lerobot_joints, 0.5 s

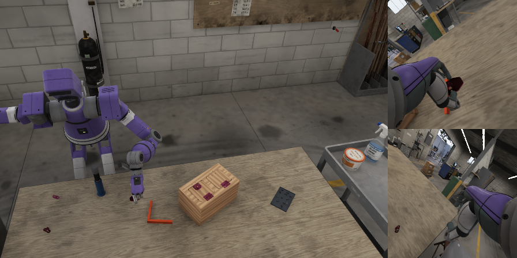R joints 92 95 -48 110 107 -48 -11, 491 -370 362, 31 15 -94, 85 40 34, 30, tips 16 16 107, 16 78 108, 6 43 75, -10 40 66. L joints 39 41 -9 120 33 -81 28, 492 257 98, 1 -6 -100, -100 -1 -1, 22, tips 16 -21 107, 17 -71 108, 6 -45 64, -10 -42 58. Torso joints 410. Base. Camera 1480 288 1386, -74 20 -64, 24 97 3
{"right_j1.pos": 92.2, "right_j2.pos": 95.0, "right_j3.pos": -47.8, "right_j4.pos": 109.5, "right_j5.pos": 107.5, "right_j6.pos": -48.5, "right_j7.pos": -11.1, "right_grip.pos": 31, "right_thumb_x.pos": 15.8, "right_thumb_y.pos": 15.9, "right_thumb_z.pos": 107.3, "right_index_x.pos": 15.8, "right_index_y.pos": 78.2, "right_index_z.pos": 108.0, "right_middle_x.pos": 6.1, "right_middle_y.pos": 43.4, "right_middle_z.pos": 74.8, "right_ring_x.pos": -10.1, "right_ring_y.pos": 40.3, "right_ring_z.pos": 65.9, "left_j1.pos": 38.5, "left_j2.pos": 41.2, "left_j3.pos": -9.5, "left_j4.pos": 120.0, "left_j5.pos": 33.0, "left_j6.pos": -81.3, "left_j7.pos": 28.3, "left_grip.pos": 23, "left_thumb_x.pos": 15.8, "left_thumb_y.pos": -20.6, "left_thumb_z.pos": 106.8, "left_index_x.pos": 17.2, "left_index_y.pos": -71.4, "left_index_z.pos": 107.6, "left_middle_x.pos": 6.1, "left_middle_y.pos": -44.5, "left_middle_z.pos": 64.2, "left_ring_x.pos": -9.9, "left_ring_y.pos": -42.0, "left_ring_z.pos": 57.5, "t1.pos": 410.1, "forward.pos": 0.0, "left.pos": 0.0, "turn_left.pos": 0.0}

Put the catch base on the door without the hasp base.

{"right_j1.pos": 92.2, "right_j2.pos": 94.9, "right_j3.pos": -47.8, "right_j4.pos": 109.5, "right_j5.pos": 107.4, "right_j6.pos": -48.5, "right_j7.pos": -11.0, "right_grip.pos": 31, "right_thumb_x.pos": 15.9, "right_thumb_y.pos": 15.9, "right_thumb_z.pos": 107.3, "right_index_x.pos": 15.7, "right_index_y.pos": 78.1, "right_index_z.pos": 108.0, "right_middle_x.pos": 6.3, "right_middle_y.pos": 43.4, "right_middle_z.pos": 75.2, "right_ring_x.pos": -10.1, "right_ring_y.pos": 39.9, "right_ring_z.pos": 65.6, "left_j1.pos": 46.3, "left_j2.pos": 42.8, "left_j3.pos": -4.2, "left_j4.pos": 124.9, "left_j5.pos": 29.6, "left_j6.pos": -101.2, "left_j7.pos": 43.3, "left_grip.pos": 7, "left_thumb_x.pos": 15.7, "left_thumb_y.pos": -23.5, "left_thumb_z.pos": 105.7, "left_index_x.pos": 17.8, "left_index_y.pos": -66.8, "left_index_z.pos": 106.3, "left_middle_x.pos": 6.1, "left_middle_y.pos": -44.6, "left_middle_z.pos": 64.1, "left_ring_x.pos": -9.9, "left_ring_y.pos": -41.5, "left_ring_z.pos": 57.8, "t1.pos": 410.1, "forward.pos": 0.0, "left.pos": -0.2, "turn_left.pos": 0.0}
